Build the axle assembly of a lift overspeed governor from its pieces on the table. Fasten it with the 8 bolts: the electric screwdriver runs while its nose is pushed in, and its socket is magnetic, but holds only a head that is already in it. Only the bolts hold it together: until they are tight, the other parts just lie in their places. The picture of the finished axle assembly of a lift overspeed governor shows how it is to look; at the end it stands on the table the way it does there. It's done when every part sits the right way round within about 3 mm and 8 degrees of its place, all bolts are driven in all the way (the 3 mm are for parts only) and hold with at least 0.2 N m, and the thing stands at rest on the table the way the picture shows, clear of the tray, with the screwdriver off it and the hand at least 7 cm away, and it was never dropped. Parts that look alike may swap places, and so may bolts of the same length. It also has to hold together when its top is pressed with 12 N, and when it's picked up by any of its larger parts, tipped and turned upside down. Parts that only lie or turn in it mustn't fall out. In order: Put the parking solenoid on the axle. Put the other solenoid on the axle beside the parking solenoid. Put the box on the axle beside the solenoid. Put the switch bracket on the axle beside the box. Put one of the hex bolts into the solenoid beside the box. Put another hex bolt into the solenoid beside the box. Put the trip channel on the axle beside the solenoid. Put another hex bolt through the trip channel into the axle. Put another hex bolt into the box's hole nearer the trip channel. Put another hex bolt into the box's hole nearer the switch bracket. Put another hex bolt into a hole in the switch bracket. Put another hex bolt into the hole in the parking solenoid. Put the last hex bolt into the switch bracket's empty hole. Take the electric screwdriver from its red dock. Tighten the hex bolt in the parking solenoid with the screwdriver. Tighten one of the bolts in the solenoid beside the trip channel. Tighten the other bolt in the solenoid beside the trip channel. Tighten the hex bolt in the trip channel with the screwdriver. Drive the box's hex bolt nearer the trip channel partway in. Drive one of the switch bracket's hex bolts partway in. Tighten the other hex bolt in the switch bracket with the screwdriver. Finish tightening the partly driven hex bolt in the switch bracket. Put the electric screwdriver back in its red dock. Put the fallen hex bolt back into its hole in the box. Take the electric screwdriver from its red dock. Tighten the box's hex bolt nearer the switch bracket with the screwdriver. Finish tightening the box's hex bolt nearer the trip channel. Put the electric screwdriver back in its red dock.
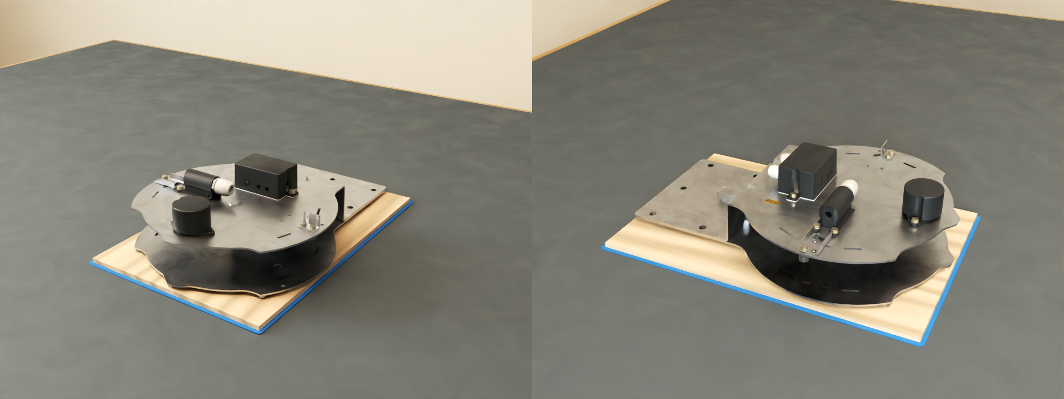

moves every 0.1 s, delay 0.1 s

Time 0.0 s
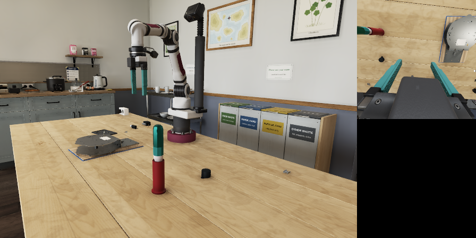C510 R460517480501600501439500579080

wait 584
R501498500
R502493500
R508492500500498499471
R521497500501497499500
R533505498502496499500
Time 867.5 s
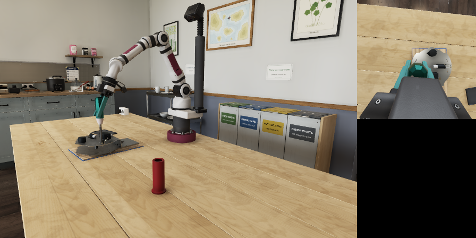C510 R408544502468591475439500579031

hold
hold
hold
hold
hold
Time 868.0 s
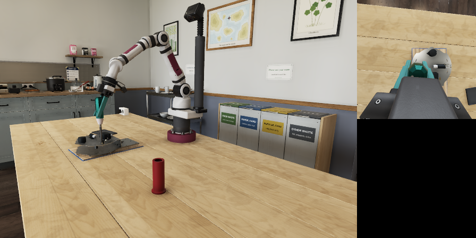C510 R408544502468591475439500579031

hold
hold
hold
hold
hold
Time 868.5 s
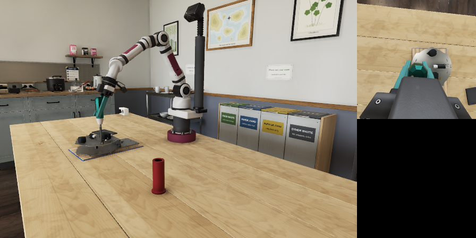C510 R408544502468591475439500579031

hold
hold
hold
hold
hold
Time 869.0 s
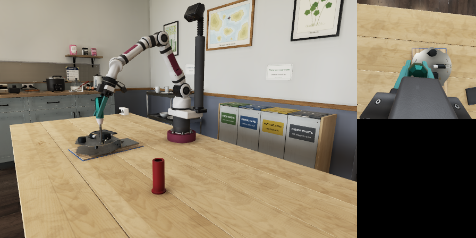C510 R408544502468591475439500579031

hold
hold
hold
R500499500
R499495500
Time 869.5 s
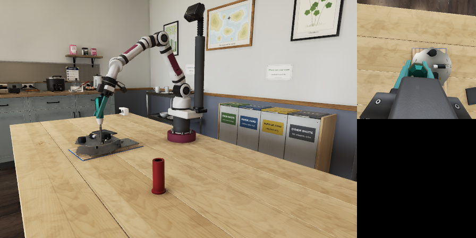C510 R408544502468591475439500579031

R498491500
R498489498502500500500
R498491495503500499500
R497494490506500497500
R496496485508500495500
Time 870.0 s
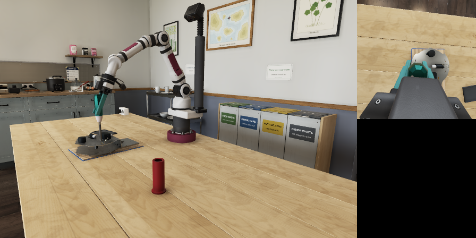C510 R407541501468592477439499579031

R497499484508500495500
R497500486507500496500
R497501488506500497500
R498502489505500497500
R499503493503500498500
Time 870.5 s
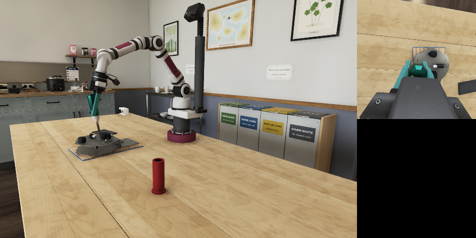C510 R405540494476597490439493579031

R499503498
R500502500
hold
hold
hold
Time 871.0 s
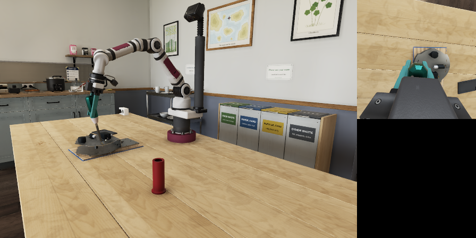C510 R405542492479597494439491578031

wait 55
R502501502
R503502503
R502503503
R500503502
R500503501
R500502500
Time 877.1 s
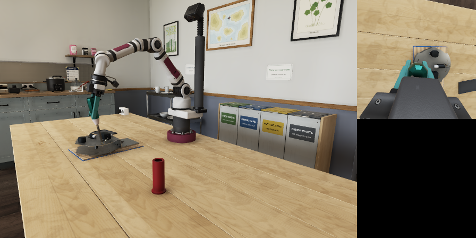C510 R405543493478597494439491579031

R500501500
R500501501
R501502501
R501502501
R500502501
